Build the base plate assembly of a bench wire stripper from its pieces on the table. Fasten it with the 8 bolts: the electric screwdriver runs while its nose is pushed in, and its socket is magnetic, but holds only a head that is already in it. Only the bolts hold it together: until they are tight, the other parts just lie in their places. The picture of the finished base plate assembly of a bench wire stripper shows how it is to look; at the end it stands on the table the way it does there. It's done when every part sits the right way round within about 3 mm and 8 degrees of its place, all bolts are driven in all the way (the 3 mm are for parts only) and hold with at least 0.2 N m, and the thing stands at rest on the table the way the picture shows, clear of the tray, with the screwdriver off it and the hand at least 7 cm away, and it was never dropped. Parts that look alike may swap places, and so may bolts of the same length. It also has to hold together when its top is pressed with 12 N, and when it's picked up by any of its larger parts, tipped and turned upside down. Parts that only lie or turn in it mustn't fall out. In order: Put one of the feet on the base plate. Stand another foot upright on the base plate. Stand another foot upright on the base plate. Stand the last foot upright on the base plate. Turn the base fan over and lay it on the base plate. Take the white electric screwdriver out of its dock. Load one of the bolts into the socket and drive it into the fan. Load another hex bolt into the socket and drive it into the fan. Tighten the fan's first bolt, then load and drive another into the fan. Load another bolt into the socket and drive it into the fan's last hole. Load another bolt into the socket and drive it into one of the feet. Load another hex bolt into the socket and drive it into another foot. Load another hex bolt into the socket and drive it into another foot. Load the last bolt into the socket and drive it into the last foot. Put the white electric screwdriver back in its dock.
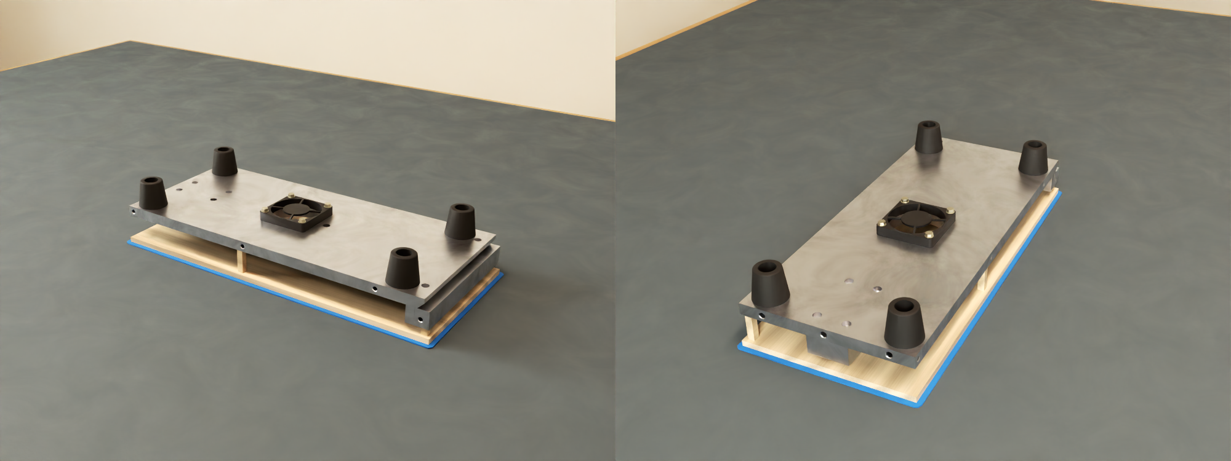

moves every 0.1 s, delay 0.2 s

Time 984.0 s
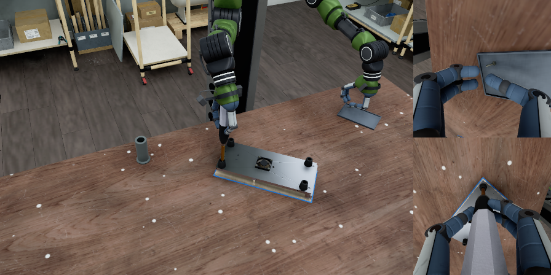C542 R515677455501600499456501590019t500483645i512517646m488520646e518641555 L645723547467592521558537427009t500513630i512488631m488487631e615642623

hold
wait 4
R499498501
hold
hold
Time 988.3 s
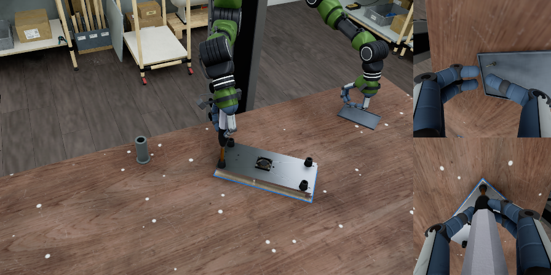C542 R515681455501600499456501590019t500483645i512517645m488519645e518642556 L645723547467592521558537427009t500513630i512488631m488487631e615641623

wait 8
R500501501
R500502501
hold
R500502501
hold
hold
hold
hold
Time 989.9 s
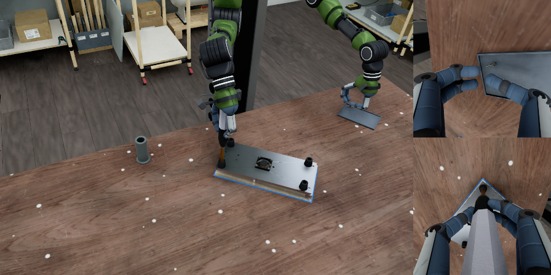C542 R515681455501600499456501590019t500483645i512517645m488519645e518642556 L645723548467592521558537427009t500513630i512488631m488487631e615641623

hold
R500503501
hold
R500503501 Lt500498500i500502500m500503500
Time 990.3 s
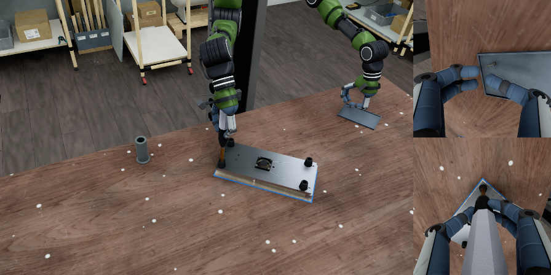C542 R515681455500600499456501590019t500483645i512517645m488519645e518642556 L645723548467592521558537427009t500513630i512488631m488487631e615641623

R500503501 L500502500t500498499i500501499m500502499
L500506500500501500500t500496498i500503499m500503498
R500503501 L500509500t500494496i500505498m500505497
R500504501 L500511500m500504498
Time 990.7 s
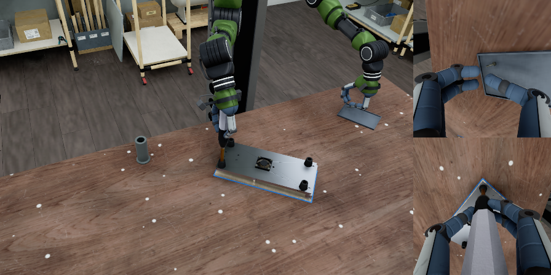C542 R515681455500600499456501590019t500483645i512517645m488519645e518642556 L645723547467592521558537427006t500512629i512489630m488489631e616641623

L500510500t500502502i500500501m500499501
L501509500
L500507501
R500503502 L500506501t500499501i500502501m500501501
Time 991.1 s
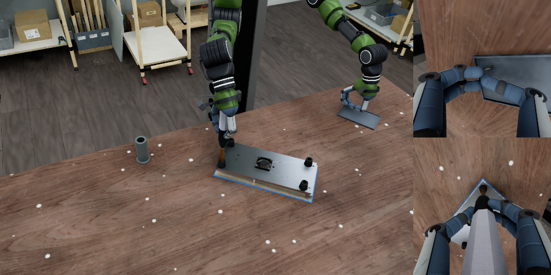C542 R515682455500600499456501590019t500483645i512517645m488519645e518642556 L645727547467592521557537427000t500509628i512492629m488492629e616641621

L499505501t500496501i500505501m500504501
R500504501 L499505501t500496501i500505500
Lt500501501i500501499m500501500
L499504502t500499500i500503499m500502499
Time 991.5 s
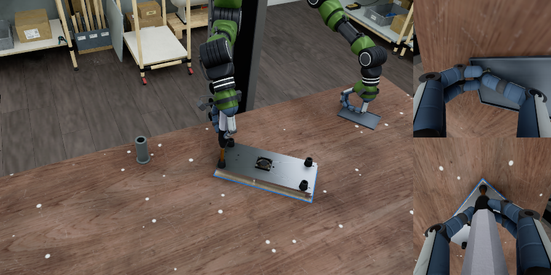C542 R515682455500600499456501590019t500483645i512517645m488519645e518642556 L645729547468592521557537427000t500506628i512494631m488493631e617641621

L499504502t500497499i500505498m500504498
Lt500496498i500506498m500505497
R500504501 L499502502
L499499501t500498499i500505499m500503498
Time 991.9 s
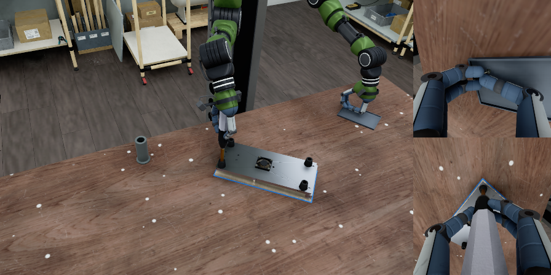C542 R515682455501600499456501590019t500483645i512517645m488519645e518641556 L645729547468592521558537427000t500504627i512494630m488495630e617641620

L499496501t500499500m500502499
L499493501i500503500
L499491501t500499500
L499490501
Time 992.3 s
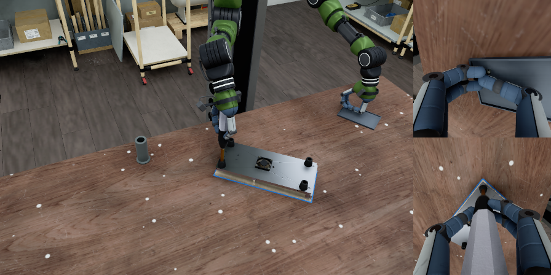C542 R515682455500600499456501590019t500483645i512517645m488519645e518642556 L645729547468592521558537427000t500503627i512496630m488495630e616641621

L499490500
L500492500m500502499
L500494500
R500504502 Lt500498499i500502499m500503499
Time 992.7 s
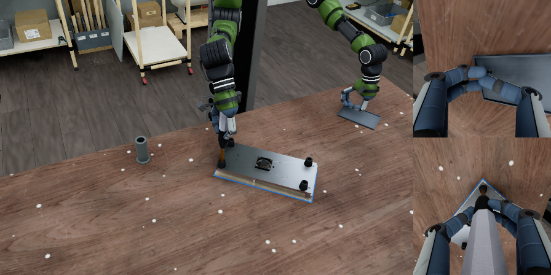C542 R515682455500600499456501590019t500483645i512517645m488519645e518642556 L645725547468592521558537427000t500504628i512497630m488495630e616641622

hold
hold
hold
hold
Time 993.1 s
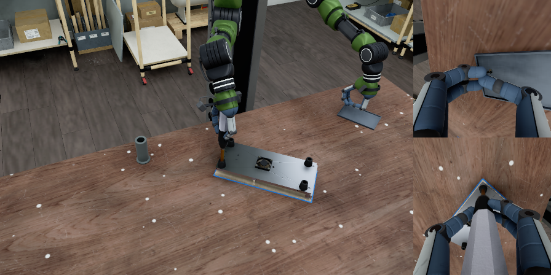C542 R515683455500600499456501590019t500483645i512517645m488519645e518642556 L645724547468592521557537427000t500504628i512497630m488496630e616641622

R500504501
L500500501
hold
hold
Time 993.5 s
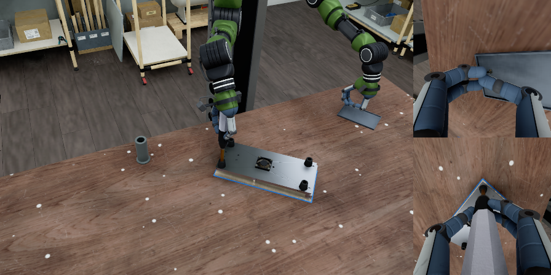C542 R515683455500600499456501590019t500483645i512517645m488519645e518642556 L645724547468592521557537427000t500504628i512497630m488496630e616641622

hold
R500504502
hold
hold
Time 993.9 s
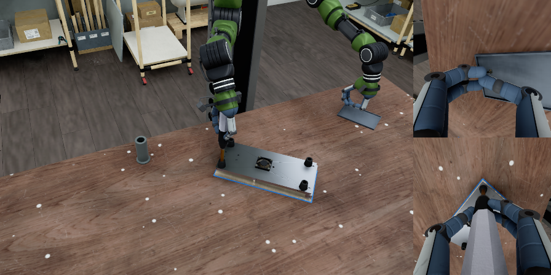C542 R515683455500600499456501590019t500483645i512517645m488519645e518642556 L645725547468592521557537427000t500504628i512497630m488496630e616641622

R500504501
hold
hold
hold
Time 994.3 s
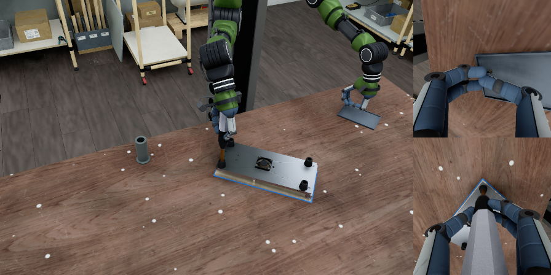C542 R515683455500600499456501590019t500483645i512517645m488519645e518642556 L645725547468592521557537427000t500504628i512497630m488496630e616641622

R500504502
hold
hold
hold
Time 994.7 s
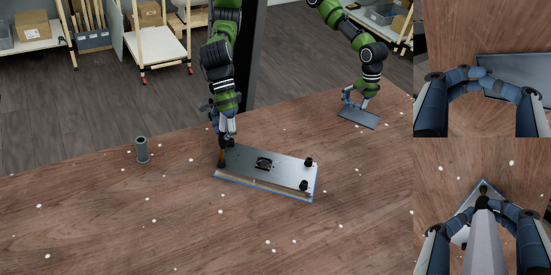C542 R515683455500600499456501590019t500483645i512517645m488519645e518642556 L645725547468592521557537427000t500504628i512497630m488496630e616641622

hold
hold
hold
hold
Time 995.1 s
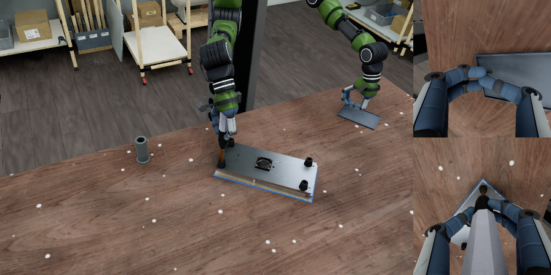C542 R515683455500600499456501590019t500482645i512517645m488519645e518642556 L645725547468592521557537427000t500504628i512497630m488496630e616641622

hold
hold
R500504501
hold
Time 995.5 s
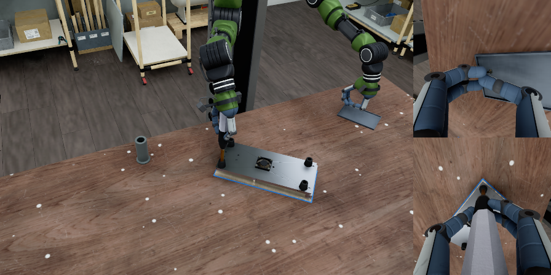C542 R515683455500600499456501590019t500483645i512517645m488519645e518642557 L645725547468592521557537427000t500504628i512497630m488496630e616641622

hold
hold
hold
hold
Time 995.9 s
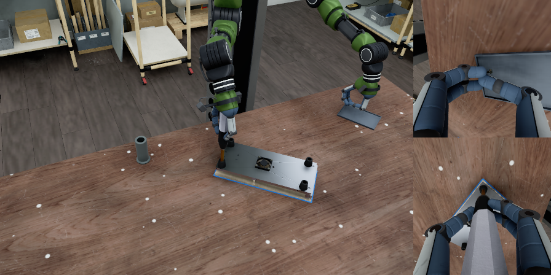C542 R515683455500600499456501590019t500483645i512517645m488520645e518642556 L645725547468592521557537427000t500504628i512497630m488496630e616641622

hold
hold
hold
hold
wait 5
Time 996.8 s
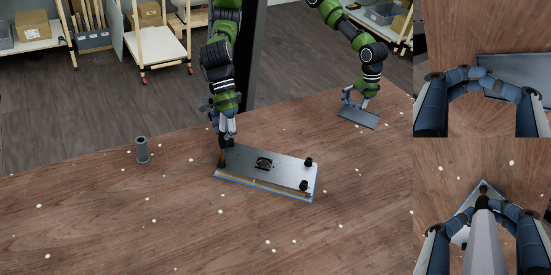C542 R515683455500600499456501590019t500483645i512517645m488520645e518642556 L645725547468592521557537427000t500504628i512497630m488496630e616641622

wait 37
Rt500528485
hold
hold
hold
hold
R500501502 L499496500
R500492502 L498486500500499502500
R501482502 L496478498499495506500
R502475501500499500500 L491477493497489514500
R509468499500497500500 L487480491496482521500
